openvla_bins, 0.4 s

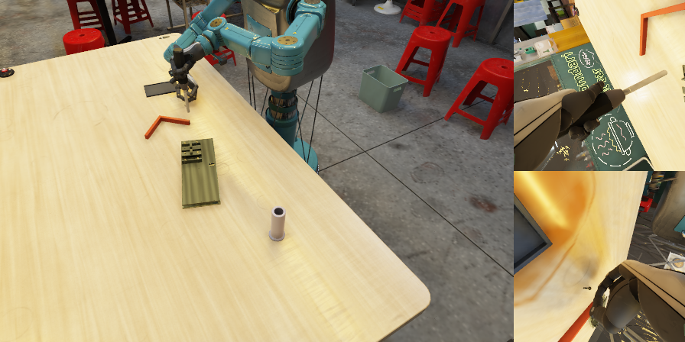R -309 -296 1429, -24 93 -28, 96 27 9, 0, tips 18 40 106, 20 50 107, 7 45 62. L -249 -277 1063, -15 93 -33, 98 10 -16, 0, tips 67 -96 78, 21 -32 72, 5 -29 60. Base. Camera 833, 1 -71 -71

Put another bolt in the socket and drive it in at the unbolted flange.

128 128 127 128 128 128 0 128 128 128 128 128 128 128 128 128 128 128 127 128 128 128 0 128 128 128 128 128 128 128 128 128 128 128 128
